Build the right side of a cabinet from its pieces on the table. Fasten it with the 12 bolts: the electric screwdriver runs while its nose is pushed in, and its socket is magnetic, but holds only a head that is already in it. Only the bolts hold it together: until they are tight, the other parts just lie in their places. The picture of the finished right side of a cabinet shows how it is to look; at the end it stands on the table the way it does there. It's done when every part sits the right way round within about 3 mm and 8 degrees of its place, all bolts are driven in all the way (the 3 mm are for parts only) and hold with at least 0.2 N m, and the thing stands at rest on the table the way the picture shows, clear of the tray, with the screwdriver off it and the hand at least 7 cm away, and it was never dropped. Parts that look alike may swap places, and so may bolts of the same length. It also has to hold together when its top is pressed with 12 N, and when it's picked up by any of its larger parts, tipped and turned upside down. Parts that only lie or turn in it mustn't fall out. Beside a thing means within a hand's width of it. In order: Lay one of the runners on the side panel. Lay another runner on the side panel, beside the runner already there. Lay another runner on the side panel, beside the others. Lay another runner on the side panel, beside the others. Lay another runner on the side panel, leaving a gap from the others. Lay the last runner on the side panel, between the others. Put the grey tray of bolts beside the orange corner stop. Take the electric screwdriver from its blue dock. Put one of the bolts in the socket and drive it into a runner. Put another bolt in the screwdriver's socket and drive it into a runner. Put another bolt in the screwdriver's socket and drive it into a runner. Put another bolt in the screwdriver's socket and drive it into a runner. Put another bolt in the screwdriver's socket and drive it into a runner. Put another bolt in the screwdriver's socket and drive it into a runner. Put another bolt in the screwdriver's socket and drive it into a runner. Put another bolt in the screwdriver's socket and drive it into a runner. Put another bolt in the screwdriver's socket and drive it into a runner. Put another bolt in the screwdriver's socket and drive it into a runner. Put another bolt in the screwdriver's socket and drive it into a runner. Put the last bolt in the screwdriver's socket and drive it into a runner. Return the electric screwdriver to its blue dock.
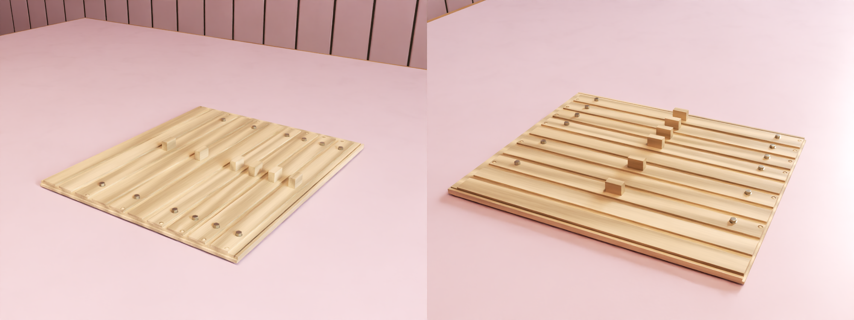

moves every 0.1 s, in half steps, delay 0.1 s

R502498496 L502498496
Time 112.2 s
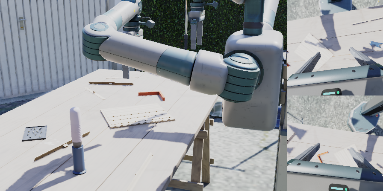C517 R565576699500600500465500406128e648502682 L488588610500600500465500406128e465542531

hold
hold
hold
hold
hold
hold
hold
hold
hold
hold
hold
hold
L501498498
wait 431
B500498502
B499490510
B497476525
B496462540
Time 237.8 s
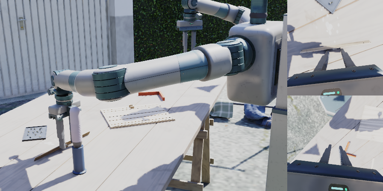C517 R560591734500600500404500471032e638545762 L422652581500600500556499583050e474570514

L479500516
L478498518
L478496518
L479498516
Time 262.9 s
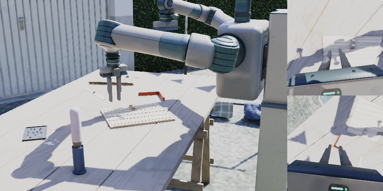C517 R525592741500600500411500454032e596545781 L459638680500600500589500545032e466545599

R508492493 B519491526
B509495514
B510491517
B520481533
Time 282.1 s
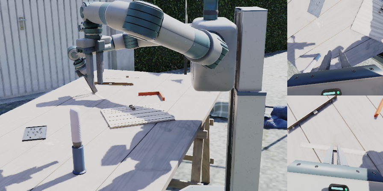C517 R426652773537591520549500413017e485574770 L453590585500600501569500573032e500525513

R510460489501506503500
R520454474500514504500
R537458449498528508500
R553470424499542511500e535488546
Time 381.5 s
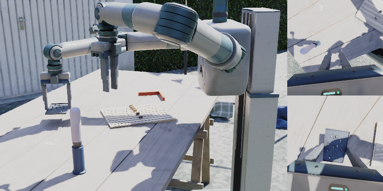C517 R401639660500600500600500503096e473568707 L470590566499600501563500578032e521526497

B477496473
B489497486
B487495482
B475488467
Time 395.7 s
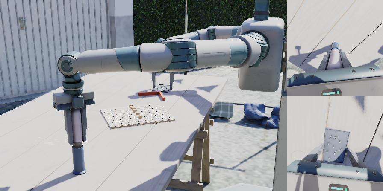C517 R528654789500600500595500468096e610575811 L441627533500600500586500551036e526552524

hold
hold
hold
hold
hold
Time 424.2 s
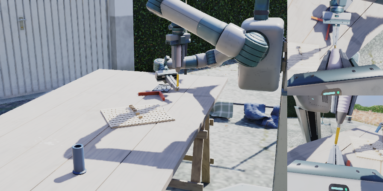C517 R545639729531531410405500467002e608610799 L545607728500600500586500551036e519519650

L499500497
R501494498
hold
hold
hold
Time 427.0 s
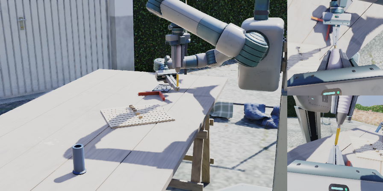C517 R545639729531531410405500467002e608610800 L545608728500600501586499551036e519519650

R503496495 L502500496
R503496495
R503496495504500502500
R504494497509500504500 L501500498
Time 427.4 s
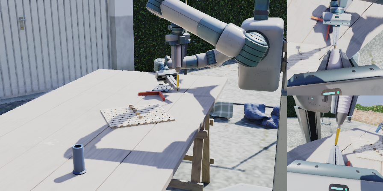C517 R545639728531531410405500467002e608610800 L545608728501600500586499551036e519519650

R502494501515500505500
R501494503519500507500
R499494502521500506500 L501498498
R499494502521500508500
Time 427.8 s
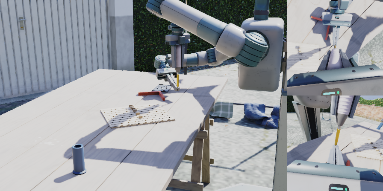C517 R545639729530540413405500468002e609608801 L545608728501600500586499551036e519520650

R499494502517500506500
R499494502512500504500 L501498498
hold
hold
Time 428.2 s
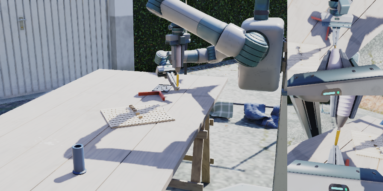C517 R545639729528550418405500468002e609604803 L545607728500600500586500551036e519519650

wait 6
R503496499
hold
hold
hold
L500498496499484502500
L502498496499448502500
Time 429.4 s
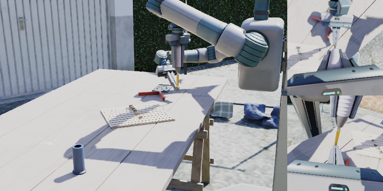C517 R545639729528550418405500468002e609604803 L545608728501600501586499551036e519519650

L502498496499414502500
L502498496499394502500
L501498498499422502500
R501496498 L499498497500490500500
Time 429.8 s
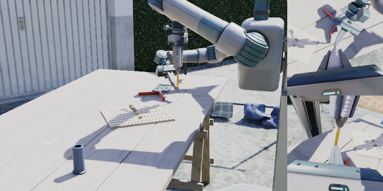C517 R545639729528550418405500468000e609604803 L545608728501600500553499585035e521516650

L499496497502558501500
L497496496500598500500
L499496497502610501500
L499496497500612500500
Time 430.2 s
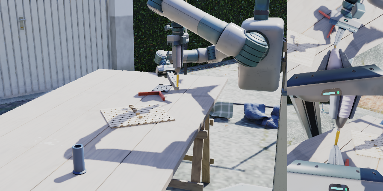C517 R545638730528550418405500468000e609604803 L545608728501600500575499566035e520518650

L501496498502614501500e484534501
L501496498502614501500
L501496498502588501500
L499496497502534501500
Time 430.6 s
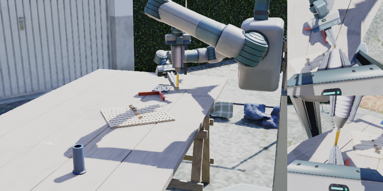C517 R545638730528550418405500468000e609604803 L545608728501600500600499506035e517524650

L499494497501492503500
L501494498501478503500
hold
hold
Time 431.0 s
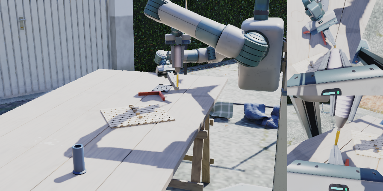C517 R545638730528550418405500468000e609604803 L545608728501600500600499503035e516525650

hold
hold
hold
hold
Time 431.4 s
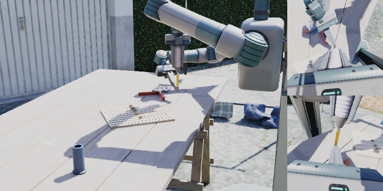C517 R545638730528550418405500468000e609604803 L545608728501600500600499505035e516524650

hold
R504498497500500500514
R502500496502500501510
hold
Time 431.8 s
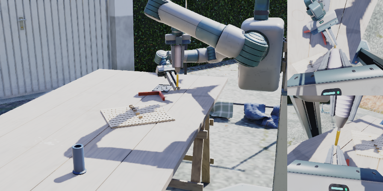C517 R545638730528550418405500468014e609604803 L545608728500600501600500505035e516524650

hold
hold
hold
hold
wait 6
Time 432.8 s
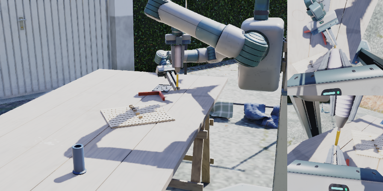C517 R545639729528550418405500468010e609604803 L545608728500600501600500505035e516524650

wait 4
L502494496
L500492496
L500490496
L501486498
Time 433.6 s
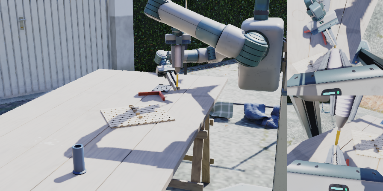C517 R545639729528550418405500468010e609604803 L545607728500600501600500505035e516524650

L501482498
L503478499
L501478498
L501480498
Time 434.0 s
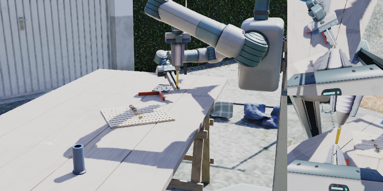C517 R545639729528550418405500468010e609604803 L545605728500600501600500505035e517523649

L501484498
hold
hold
L502496496
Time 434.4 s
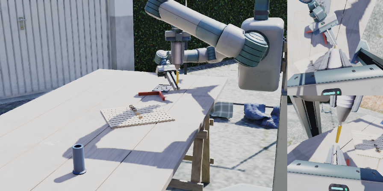C517 R545639729528550418405500468010e609604803 L545603729500600501600500505035e517522649

hold
hold
hold
hold
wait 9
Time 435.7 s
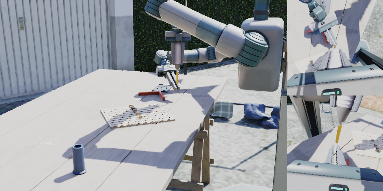C517 R545639729528550418405500468010e609604803 L545603729500600501600500505035e517522649

hold
hold
hold
hold
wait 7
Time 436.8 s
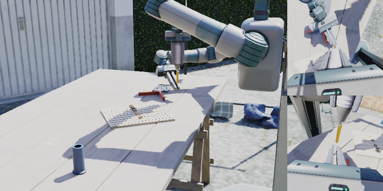C517 R545639729528550418405500468010e609604803 L545603729500600501600500505035e517522649

hold
hold
hold
hold
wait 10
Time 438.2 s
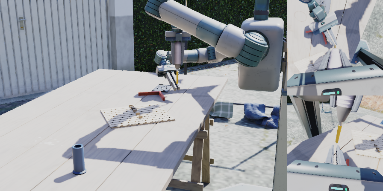C517 R545639729528550418405500468010e609604803 L545603729500600501600500505035e517522649

R502498501 L502494496
R501498503 L502492496
R497498514 L495486493
R490498529499498502500 L487482491500498500500
R484500546500494513500 L464484482500494500500
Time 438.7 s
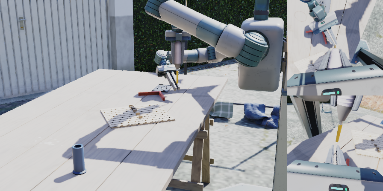C517 R545639730528550418405500468010e609604803 L544603728500600501600500505035e517522649

R478502558502486528503 L442490473500492500500
R477506564504474551500 L417502461500488500500
R477510564505460572495 L399510452500484500500
R478512563507448589500e505486507 L386518446500482500500
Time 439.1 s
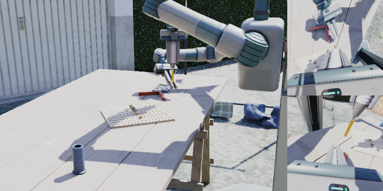C517 R541639740526554420409487461013e608603803 L536602725500600500600500509035e514522643

R478512563508440596500 L384518442500482500500
R478510563512434597500 L382518441500482500500
R478512563515428597500 L382518441500482500500
R476512562519424592500 L378516444501480503500
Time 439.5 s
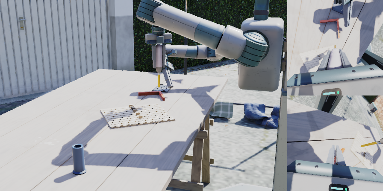C517 R537642751518569429444448435006e610600805 L517605716501600500598499519035e507526632

R475510564521420588500 L380516445499482502500e479524452
R475508564525416584500 L381516448499482502500
R477508564528414579500e513486511 L383516448500482500500
R479506565532410574500 L385518448502482501500
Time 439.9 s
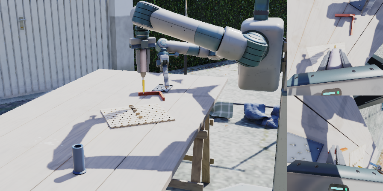C517 R532644761506582443509443418006e612600806 L496609706501600500596499530035e503530622

R479508565535408569500 L386518446501482503500
R479508561536410563500 L385520443501482503500
R479510556535416555500 L383518444499480502500
R484514546531432542500 L385518448499482502500
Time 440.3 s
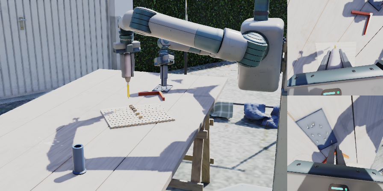C517 R528646773495592460569474432006e615597808 L476613698500600501592499540035e500535616

R487516531522450529500 L393520454499484502500
R494516517514470516500 L415520464501488503500
R498514508 L441520475501490503500
R502510501 L469514487
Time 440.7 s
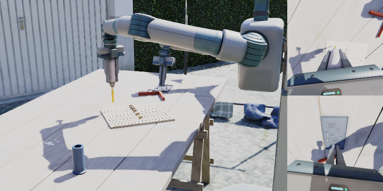C517 R526648779488595471590498457006e618597809 L458617690501600500587499549035e499541615

L489510495
L499506497500500500500
R501498498
L501500498
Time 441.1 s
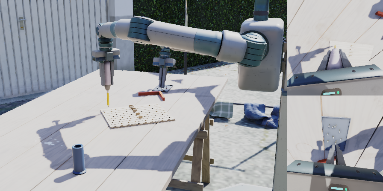C517 R526650780487595472591500459006e618597809 L454620688500600500586500551035e498543615

hold
hold
hold
hold
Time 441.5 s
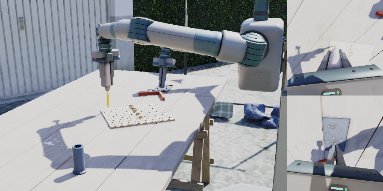C517 R526650780487595472591500459006e618597809 L453620688500600500586500551035e498544616

hold
hold
hold
hold
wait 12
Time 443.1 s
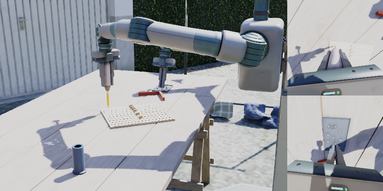C517 R526650780487595472591500459006e618597809 L453620688500600501586500551035e498544616

hold
hold
hold
hold
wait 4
